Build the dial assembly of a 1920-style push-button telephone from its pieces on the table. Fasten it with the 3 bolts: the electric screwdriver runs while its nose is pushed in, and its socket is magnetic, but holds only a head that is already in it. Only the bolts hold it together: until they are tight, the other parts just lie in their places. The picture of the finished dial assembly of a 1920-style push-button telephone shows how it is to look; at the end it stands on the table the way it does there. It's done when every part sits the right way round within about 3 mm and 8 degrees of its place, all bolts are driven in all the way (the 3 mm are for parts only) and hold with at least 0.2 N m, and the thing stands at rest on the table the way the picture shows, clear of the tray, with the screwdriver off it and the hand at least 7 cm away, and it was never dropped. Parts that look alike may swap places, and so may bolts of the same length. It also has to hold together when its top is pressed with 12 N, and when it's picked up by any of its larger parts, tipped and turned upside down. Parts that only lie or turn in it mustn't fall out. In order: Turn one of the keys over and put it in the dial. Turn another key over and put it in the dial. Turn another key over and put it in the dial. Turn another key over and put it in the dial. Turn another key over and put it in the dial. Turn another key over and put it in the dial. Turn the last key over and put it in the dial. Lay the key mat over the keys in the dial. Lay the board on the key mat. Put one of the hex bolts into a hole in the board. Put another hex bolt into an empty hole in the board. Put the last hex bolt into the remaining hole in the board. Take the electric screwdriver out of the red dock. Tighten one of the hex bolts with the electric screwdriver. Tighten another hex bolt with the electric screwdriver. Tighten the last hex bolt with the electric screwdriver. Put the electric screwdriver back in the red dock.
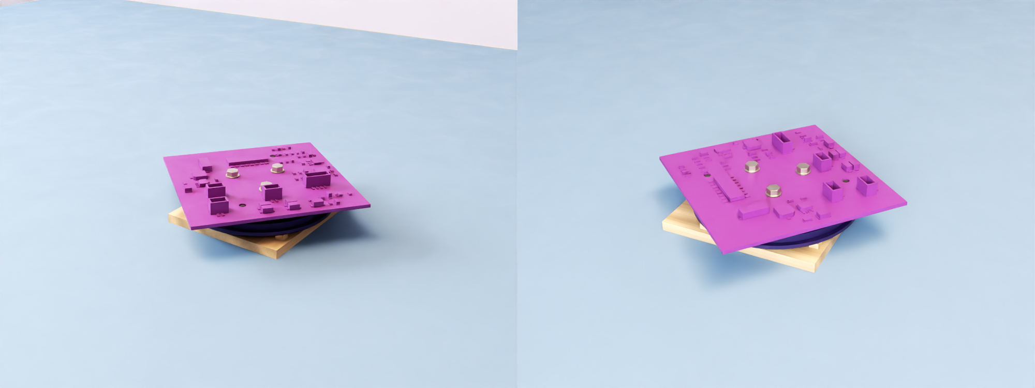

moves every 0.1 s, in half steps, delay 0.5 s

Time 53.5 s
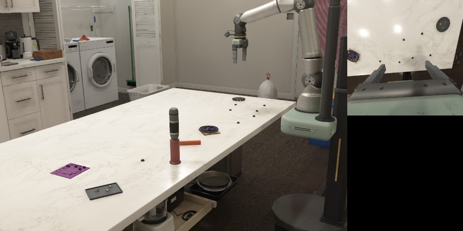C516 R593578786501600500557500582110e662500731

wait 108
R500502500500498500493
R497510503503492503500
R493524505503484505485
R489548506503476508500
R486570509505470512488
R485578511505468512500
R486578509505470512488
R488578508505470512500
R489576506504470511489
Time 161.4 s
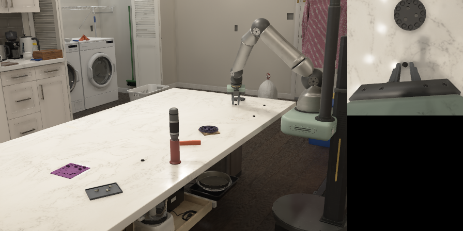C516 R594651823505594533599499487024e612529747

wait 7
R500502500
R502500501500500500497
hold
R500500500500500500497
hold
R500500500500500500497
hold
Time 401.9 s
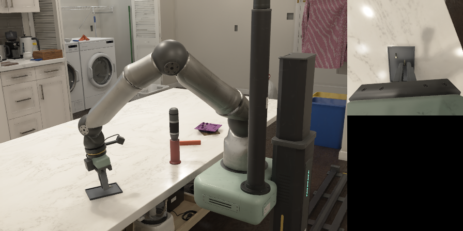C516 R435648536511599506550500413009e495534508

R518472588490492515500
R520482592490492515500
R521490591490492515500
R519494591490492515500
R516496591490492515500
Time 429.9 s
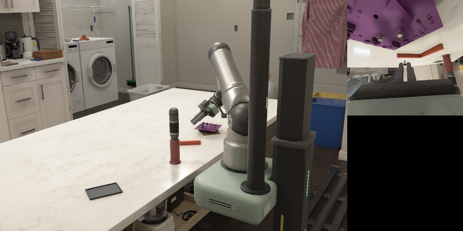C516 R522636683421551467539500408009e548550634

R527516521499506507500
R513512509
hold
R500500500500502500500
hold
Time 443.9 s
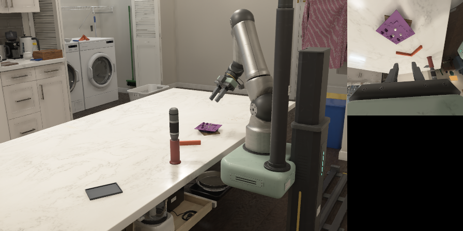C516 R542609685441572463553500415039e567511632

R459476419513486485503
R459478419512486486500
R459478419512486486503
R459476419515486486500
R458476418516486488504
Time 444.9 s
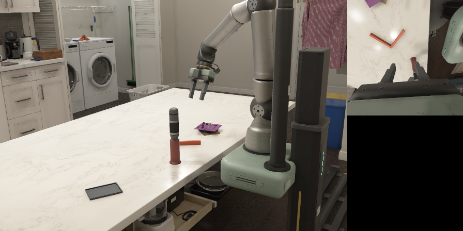C516 R518596640476593473574500433056e581499592

R459478419516486490500
R464480423515486492500
R470484431512488492503
R474490448511492494500
R481496464507494495500
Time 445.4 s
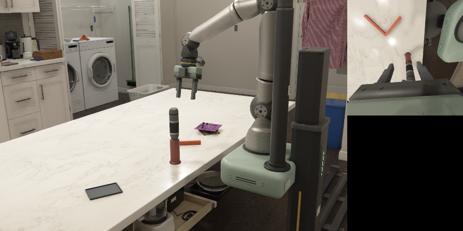C516 R506590618491599486583499444063e585499586

R490498481
R498500496500498500500
R500500500
hold
hold
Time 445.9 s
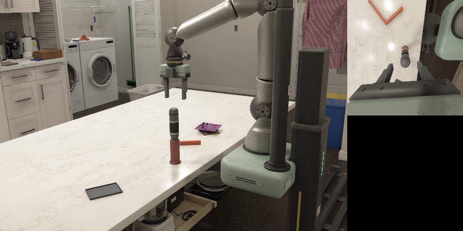C516 R497585600500600499588500453066e581499586

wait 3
R500500500500500500503
R500510500
R500526500500500500491
R499544502
R500556500500500500487
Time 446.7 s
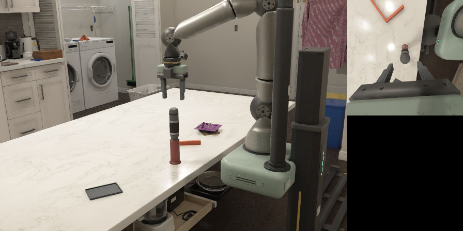C516 R496585599500600499589499454066e581499586

R500560500
R500562500500500500483
R500564500
R503564500
R501550498
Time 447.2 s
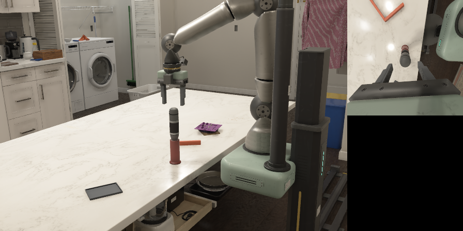C516 R496594599500600499589499454069e577499587

R500528500
R500514500
R500508500
R498506499
R498504499
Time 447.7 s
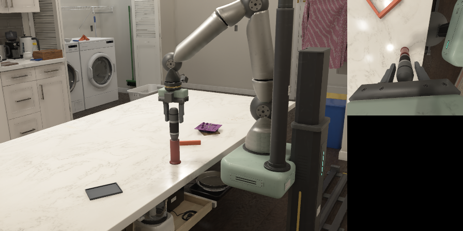C516 R496611599501600499589499454052e569500591

R500504500
hold
R500502500
hold
hold
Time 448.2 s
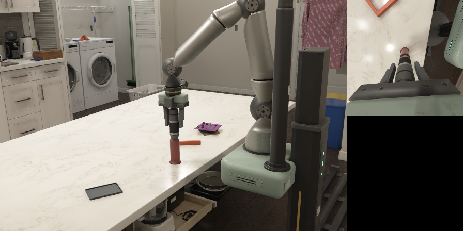C516 R496614598500600499589499454052e567500592

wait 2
R500500500500500500460
R500500500500500500460
R500500500500500500460
R500500500500500500490
R500500500500500500490
R500490500500500500490
R499476502
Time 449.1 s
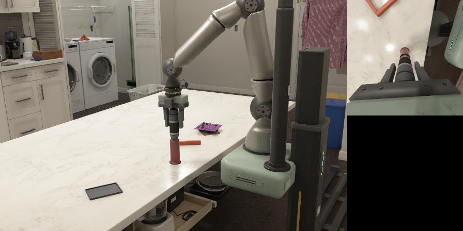C516 R496614598500600499589499454039e567500592

R499456502
R499440502
R500436500
R500438500
R500440500
R500440500
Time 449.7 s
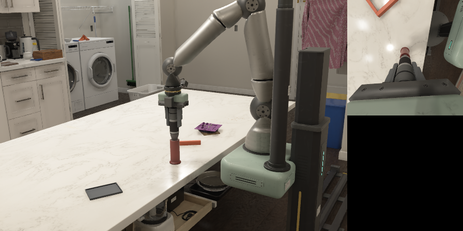C516 R496611599500600499589499454037e570500590

R498442499
R500448500
R500458500
R500468500
R500480500
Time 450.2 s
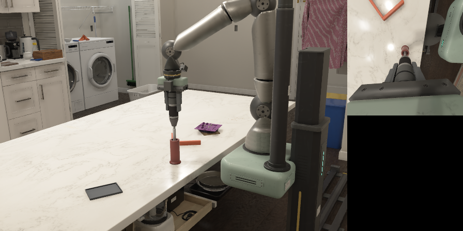C516 R496594599500600499589499454037e578499587

hold
hold
hold
hold
hold
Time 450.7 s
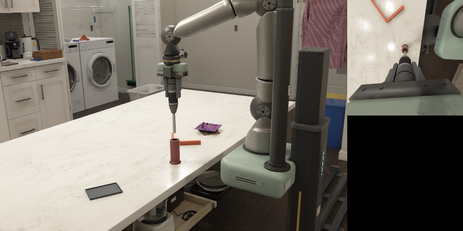C516 R496583599500600499589499454037e581499586

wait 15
R502496504
R511498521
R521500543
R530502566
R535504581
R538504587
R540504588
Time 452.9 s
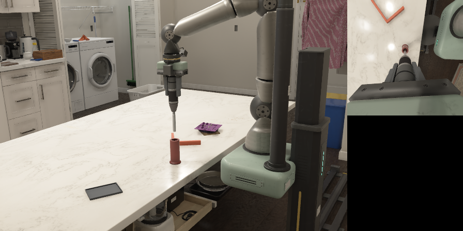C516 R497582600500600499589499454037e582499586

R540506588
R540506591
R538506590
R537506588
R538506587
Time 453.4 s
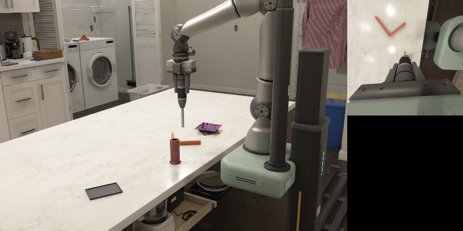C516 R507584622500600498589499454037e585499586

R540508585
R540510585
R537510585
R537510585
R538510587
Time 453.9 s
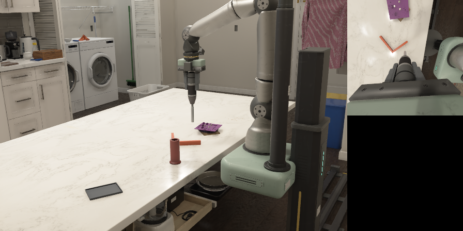C516 R519586647500600498589499454037e581499590

R538514587
R535520584
R533522574
R530524563
R518526543
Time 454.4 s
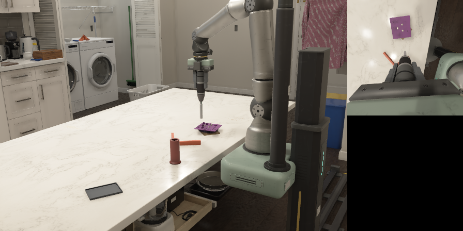C516 R530590670500600498589499454037e574500599

R507528522
R503516508
hold
hold
hold
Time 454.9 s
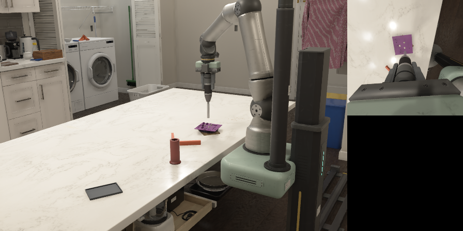C516 R539597689500600498589499454037e567503612

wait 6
R500502500
R500510497
R501516496
R501516496
R501514498
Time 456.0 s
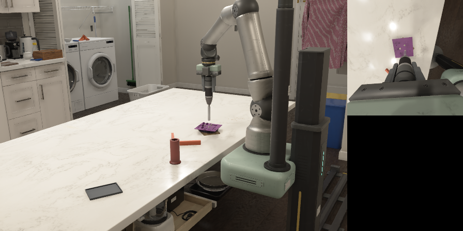C516 R539600690500600499589499454037e566504613

R500512500
R500508500
R500506500
R500504500
R501502498
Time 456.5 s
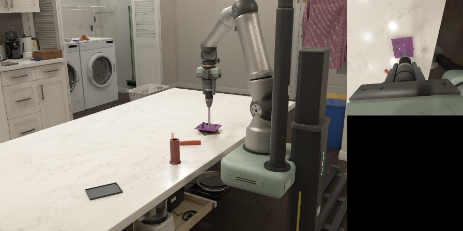C516 R539604689500600499589499454037e566504614

R501500498
R500500500
R500502500
R500502500
R500502500
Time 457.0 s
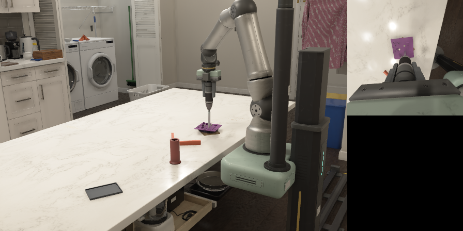C516 R539606689500600499589499454037e565505615

R500502500
R500504500
R500506500
R500506500
R498508499
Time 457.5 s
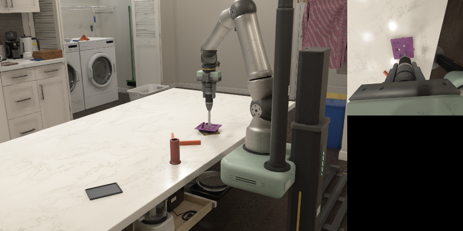C516 R539607689500600499589499454037e565505616

R498508499
R500508500
R502508501
hold
hold
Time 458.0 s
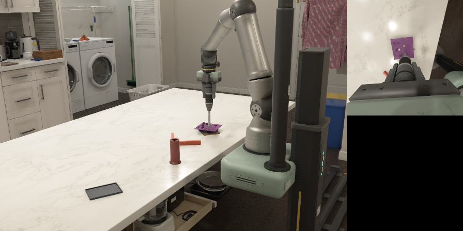C516 R539608689500600499589499454037e565505616

R500504500
hold
hold
hold
R500506500
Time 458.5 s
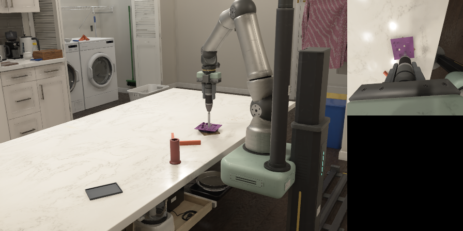C516 R539608689500600499589500454037e565505616

R500508500
hold
R501508498
hold
hold
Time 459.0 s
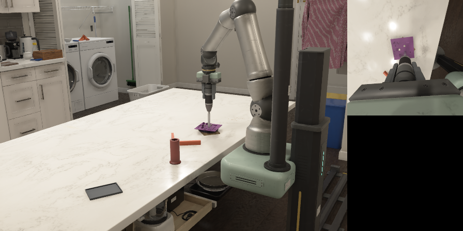C516 R539609689500600499589500454037e564505616

R500508500
hold
R500508500
hold
R501510498
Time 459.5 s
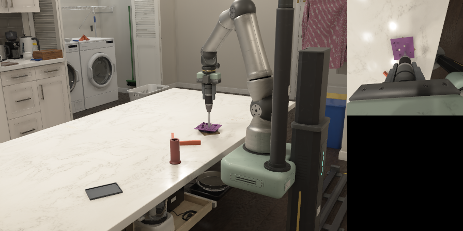C516 R539609689500600499589500454037e564505616

hold
hold
hold
R500510500
hold
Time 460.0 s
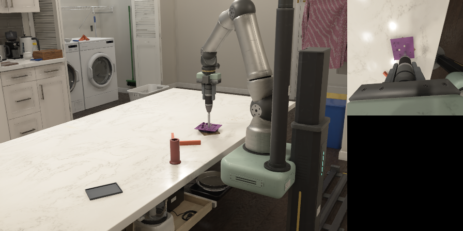C516 R539609689500600499589500454037e564505617

hold
hold
R501510498
hold
hold
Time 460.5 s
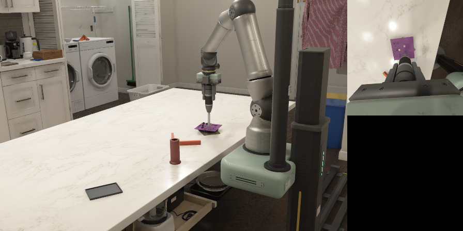C516 R539610690500600499589500454037e564505617

hold
hold
R500510500
hold
hold
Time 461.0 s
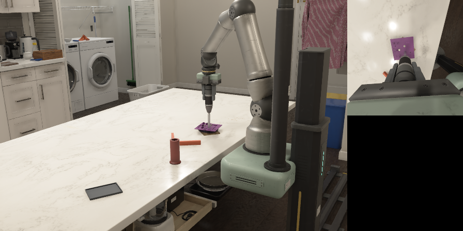C516 R539610689500600499589500455037e564505617

hold
hold
Re487502499
R501512498
R500516497
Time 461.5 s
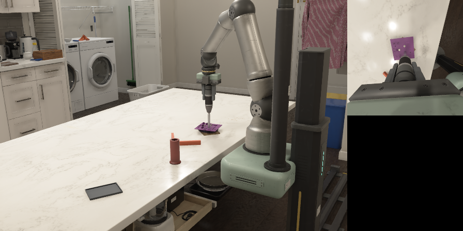C516 R539610690500600499589500454037e564505617

R501518498
hold
R500464500
R499328502
R500256500
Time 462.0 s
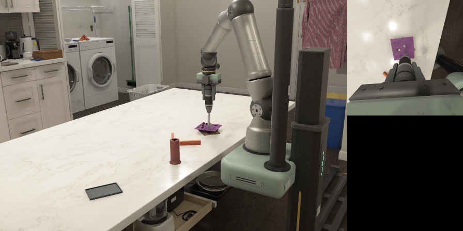C516 R539610689500600499589500454037e563505616

R504344495
hold
R499496502
R500494500
hold
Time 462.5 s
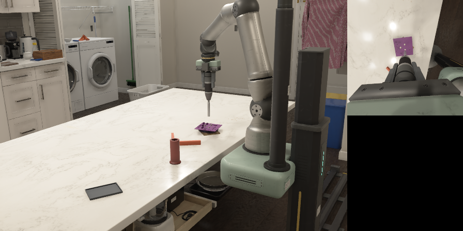C516 R539579689500600499589500454037e569502608

hold
hold
hold
hold
hold
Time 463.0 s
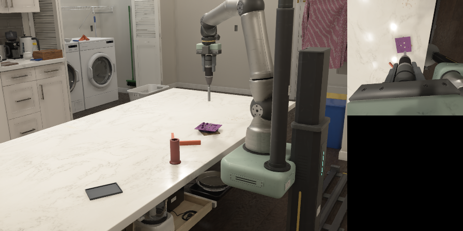C516 R539575690500600499589499454037e570501607

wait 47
R502502501
R505520507
R508542515
R510560522
R510570525
R510570522
R510564516
R508546509
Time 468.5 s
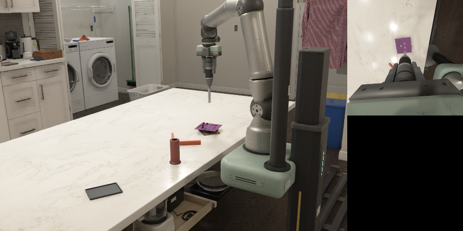C516 R540580691500600499589499454037e569502609

R503528505
R502510501
R500500500
hold
hold
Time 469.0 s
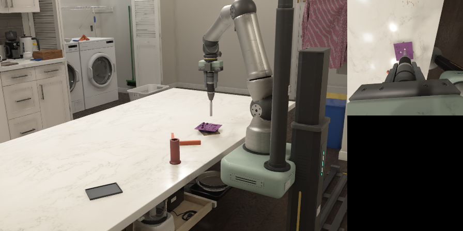C516 R543598696500600499589499454037e564505617

hold
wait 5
R500502500
R500512500
R500518500
R498518499
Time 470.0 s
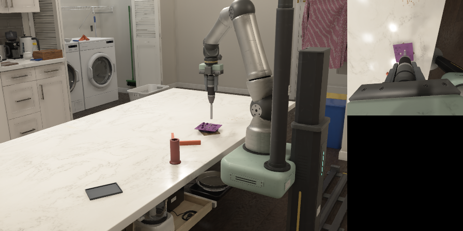C516 R543600697500600499589499454037e564505617

R498514499
R498512499
R498510499
R500506500
R500504500
R501502498
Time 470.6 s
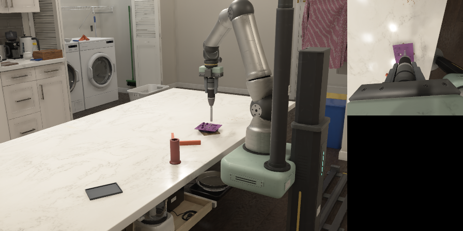C516 R543604697500600499589499454037e563506619

R501502498
hold
R500502500
hold
R500502500
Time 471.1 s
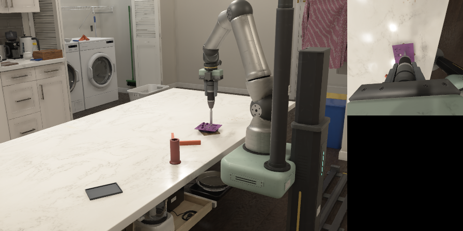C516 R542607697500600499589499454037e562507620

R500502500
R500502500
R500504500
R501506498
R501506498
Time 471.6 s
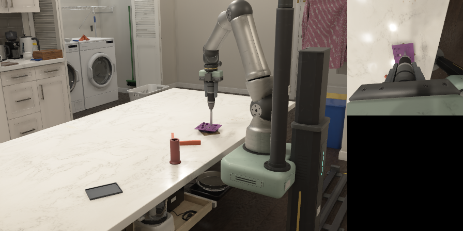C516 R542608696500600499589499454037e562507620

R501506498
R500508500
hold
hold
R501506498
hold
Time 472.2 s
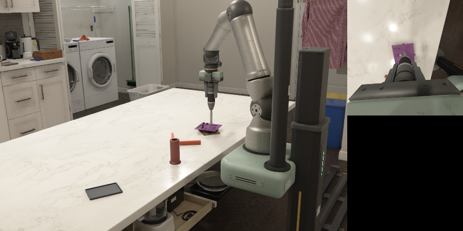C516 R543608696500600499589500454037e562507620

hold
hold
hold
R500508500
hold
